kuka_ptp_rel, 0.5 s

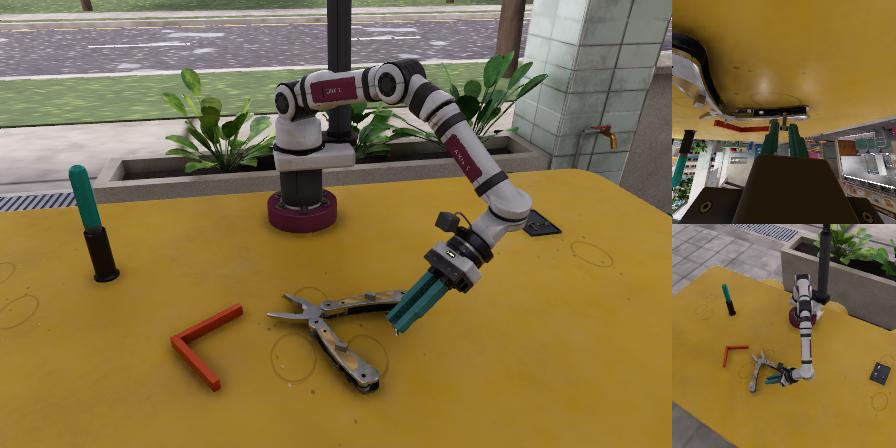R joints -33 68 62 -80 91 -72, 496 96 67, 23 -76 -60, 97 25 6, 14. Camera 1041 -95 548, -87 15 -48, 17 99 0

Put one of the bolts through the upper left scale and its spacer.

PTP_REL {A1 6.42, A2 8.36, A3 -12.93, A4 -9.11, A5 3.55, A6 -6.08}
GRIP(0.0)
